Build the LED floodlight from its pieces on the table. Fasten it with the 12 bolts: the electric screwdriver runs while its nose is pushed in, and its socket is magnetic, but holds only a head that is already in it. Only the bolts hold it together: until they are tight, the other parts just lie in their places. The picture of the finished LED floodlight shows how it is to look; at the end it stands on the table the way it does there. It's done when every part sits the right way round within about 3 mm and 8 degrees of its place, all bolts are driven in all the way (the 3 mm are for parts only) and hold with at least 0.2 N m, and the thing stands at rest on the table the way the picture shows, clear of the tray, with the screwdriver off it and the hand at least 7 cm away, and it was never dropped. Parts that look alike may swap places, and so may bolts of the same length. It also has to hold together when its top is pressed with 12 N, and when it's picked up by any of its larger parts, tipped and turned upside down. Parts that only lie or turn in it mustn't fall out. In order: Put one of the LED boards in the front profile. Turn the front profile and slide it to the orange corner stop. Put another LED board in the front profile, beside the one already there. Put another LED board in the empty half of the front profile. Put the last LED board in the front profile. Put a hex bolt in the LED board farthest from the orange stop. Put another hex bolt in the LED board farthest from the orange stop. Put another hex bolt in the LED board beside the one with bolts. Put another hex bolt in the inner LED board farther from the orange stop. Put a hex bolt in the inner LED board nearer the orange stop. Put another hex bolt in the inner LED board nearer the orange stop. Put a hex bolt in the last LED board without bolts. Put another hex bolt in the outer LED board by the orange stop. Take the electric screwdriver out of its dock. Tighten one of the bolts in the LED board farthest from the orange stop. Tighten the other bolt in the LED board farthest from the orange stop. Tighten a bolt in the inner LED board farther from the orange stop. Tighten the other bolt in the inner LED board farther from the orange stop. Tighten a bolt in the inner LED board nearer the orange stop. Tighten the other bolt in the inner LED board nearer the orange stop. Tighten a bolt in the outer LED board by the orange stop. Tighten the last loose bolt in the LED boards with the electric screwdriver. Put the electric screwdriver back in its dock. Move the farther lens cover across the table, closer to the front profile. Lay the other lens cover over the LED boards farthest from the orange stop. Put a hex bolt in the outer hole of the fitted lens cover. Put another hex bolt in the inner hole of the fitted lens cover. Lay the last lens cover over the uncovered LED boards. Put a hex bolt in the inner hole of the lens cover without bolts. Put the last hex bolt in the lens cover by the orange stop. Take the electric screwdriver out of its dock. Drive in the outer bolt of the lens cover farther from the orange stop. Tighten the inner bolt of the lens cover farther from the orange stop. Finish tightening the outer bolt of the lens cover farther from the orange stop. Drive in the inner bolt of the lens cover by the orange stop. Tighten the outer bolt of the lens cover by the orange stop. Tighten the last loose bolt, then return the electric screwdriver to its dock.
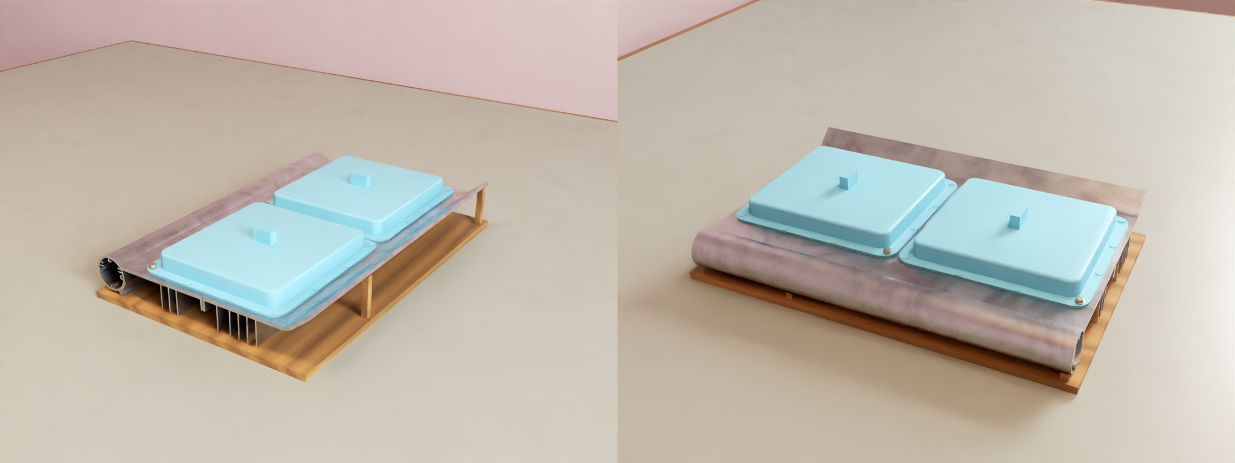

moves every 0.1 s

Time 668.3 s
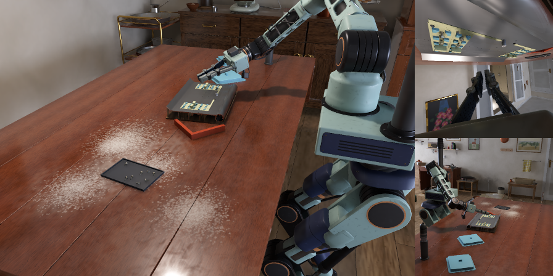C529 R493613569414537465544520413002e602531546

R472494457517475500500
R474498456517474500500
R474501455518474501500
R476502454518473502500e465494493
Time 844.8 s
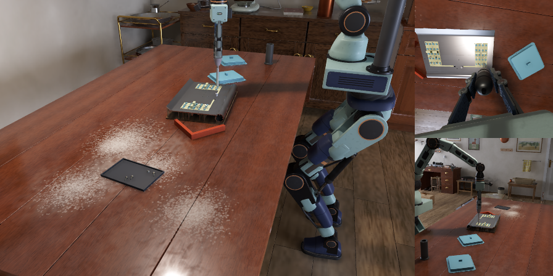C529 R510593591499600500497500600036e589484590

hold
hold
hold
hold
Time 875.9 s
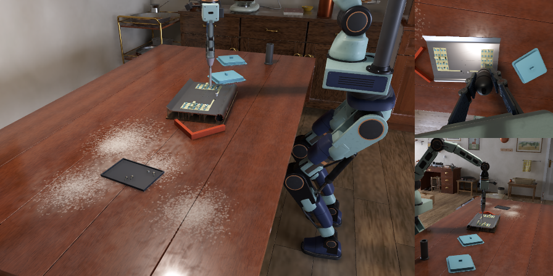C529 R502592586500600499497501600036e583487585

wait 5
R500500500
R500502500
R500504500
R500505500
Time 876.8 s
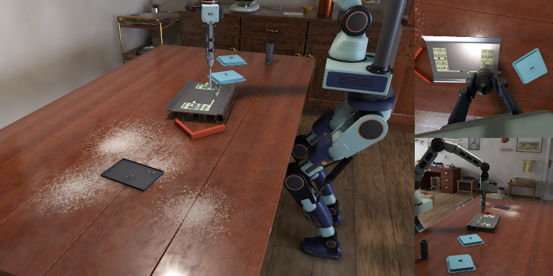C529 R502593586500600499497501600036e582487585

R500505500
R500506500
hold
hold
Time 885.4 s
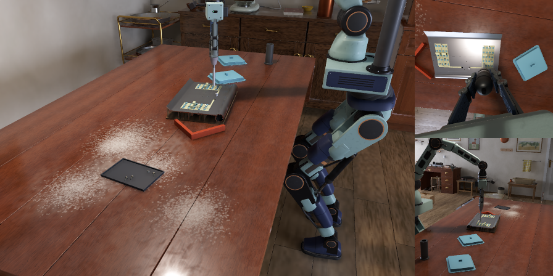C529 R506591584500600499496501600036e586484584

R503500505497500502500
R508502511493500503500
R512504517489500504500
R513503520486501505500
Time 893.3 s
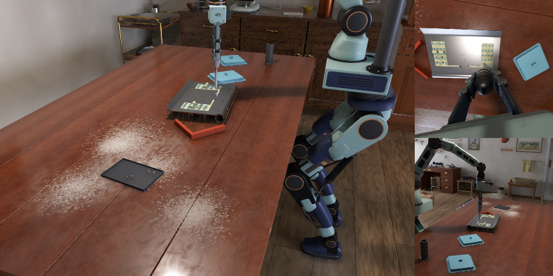C529 R508593584499600500496500600036e588484584

hold
hold
hold
hold
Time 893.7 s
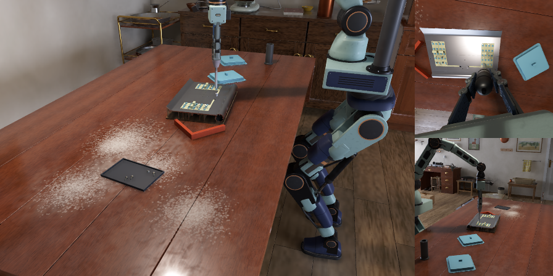C529 R508593584499600500496500600036e587484583

hold
hold
hold
hold
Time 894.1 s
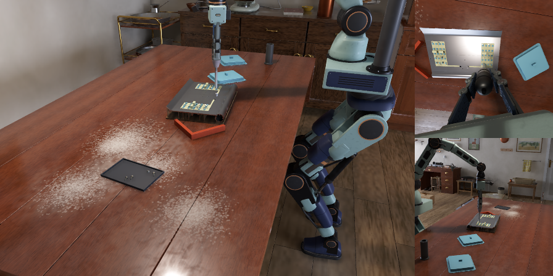C529 R508593584499600500496500600036e587484583

hold
hold
hold
hold
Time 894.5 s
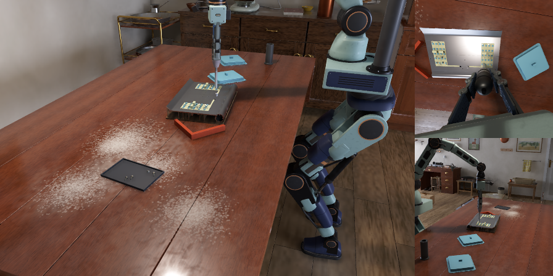C529 R508593584499600500496500600036e587484583

hold
hold
hold
hold
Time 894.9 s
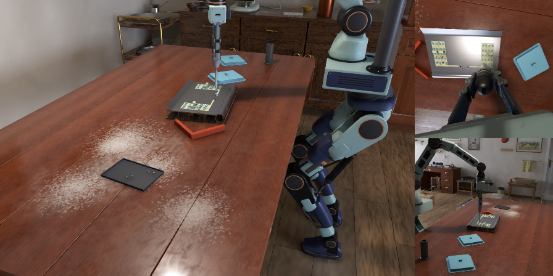C529 R508593584499600500496500600036e587484583

hold
hold
hold
hold
hold
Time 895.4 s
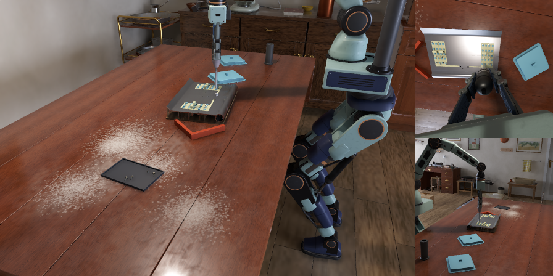C529 R508593584499600500496500600036e587484583

hold
hold
hold
hold
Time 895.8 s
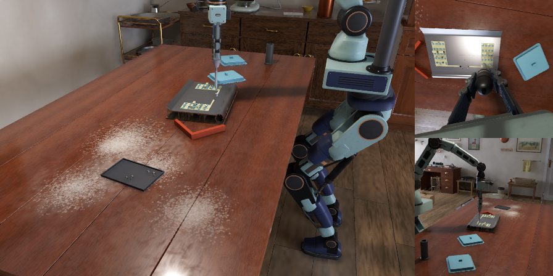C529 R508593584499600500496500600036e587484583

hold
hold
hold
hold
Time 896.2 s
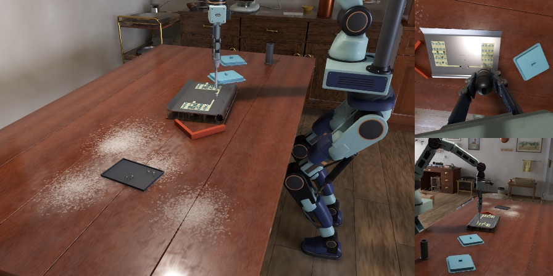C529 R508593584499600500496500600036e587484583

hold
hold
R500501500
R500503500
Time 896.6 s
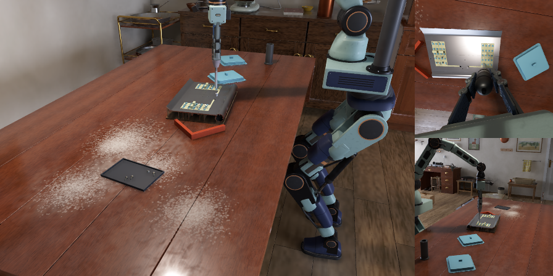C529 R508593584499600500496500600036e587484584

R500505500
hold
R500504500
hold
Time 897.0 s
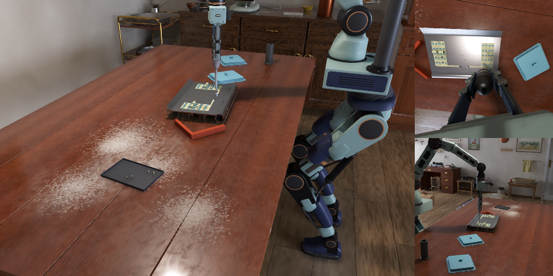C529 R508594584499600500496500600036e587484583

R500505500
hold
hold
R500504501
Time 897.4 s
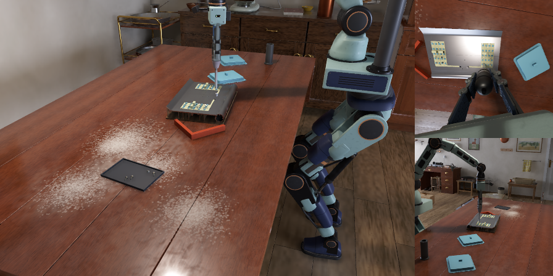C529 R508594584499600500496500600036e587484583

hold
R500505500
hold
hold
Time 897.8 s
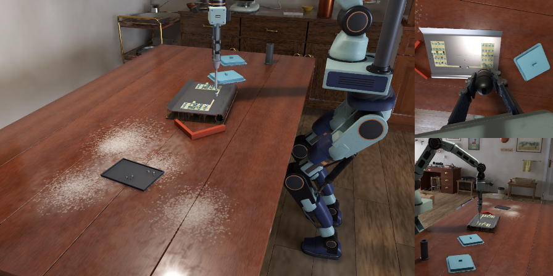C529 R508594584499600500496500600036e587484583

hold
hold
R500505501
hold
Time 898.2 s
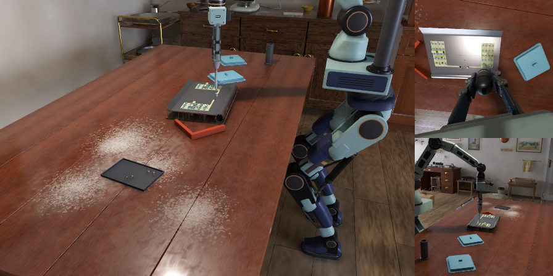C529 R508595584499600500496500600036e587484584

hold
hold
hold
R500505500
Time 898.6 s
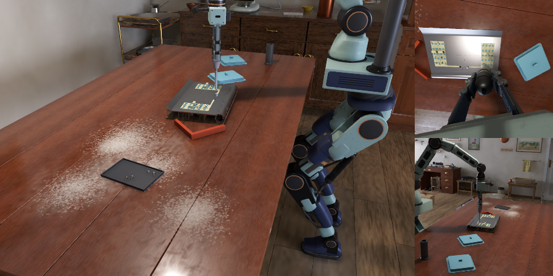C529 R508595584499600500496500600036e587484584

hold
hold
hold
hold
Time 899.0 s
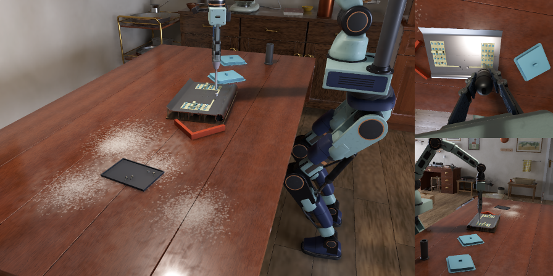C529 R508595584499600500496500600036e586484584

R500505500
hold
hold
hold
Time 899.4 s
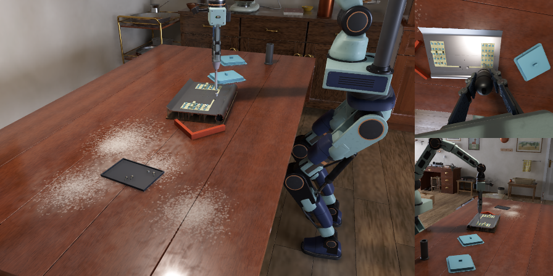C529 R508595584499600500496500600036e586484584

hold
R500505501
hold
hold
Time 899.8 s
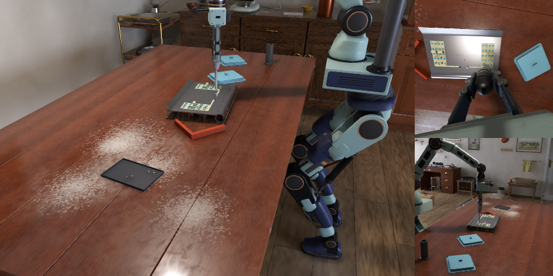C529 R508595584499600500496500600036e586484584

hold
hold
hold
hold
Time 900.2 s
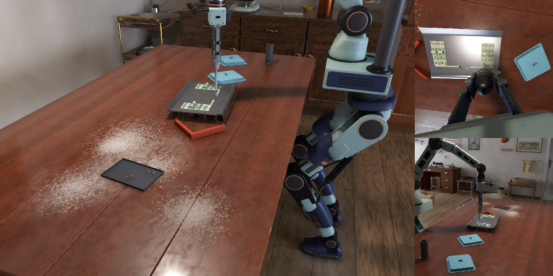C529 R508595584499600500496500600036e586484584

hold
hold
hold
hold
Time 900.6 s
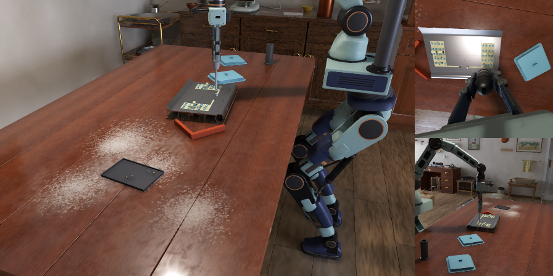C529 R508595584499600500496500600036e586484584

hold
hold
hold
hold
